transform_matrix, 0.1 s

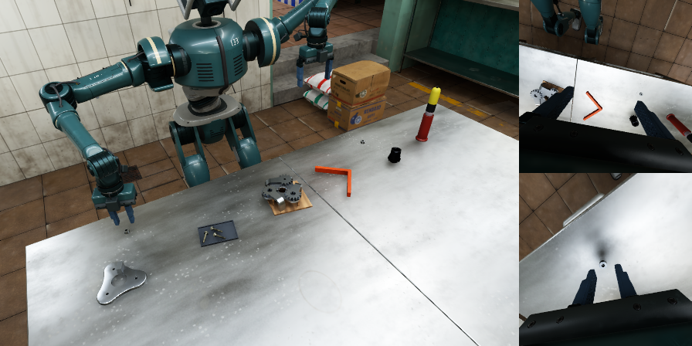R 395 -476 54, 0 1 -100, 34 94 1, 34. L 312 276 298, 0 0 -100, 0 100 0, 110. Base. Camera 1256 -461 806, -70 37 -62, 49 87 -3
right matrix: -0.941 0.339 0.001 0.395 0.339 0.941 0.008 -0.476 0.002 0.008 -1.000 0.054; gripper: 0.034
left matrix: -1.000 0.000 -0.002 0.312 0.000 1.000 0.000 0.276 0.002 0.000 -1.000 0.298; gripper: 0.110
base: 0.000 0.000 0.000

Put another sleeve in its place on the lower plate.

right matrix: -0.939 0.343 0.001 0.394 0.343 0.939 0.005 -0.483 0.001 0.005 -1.000 0.053
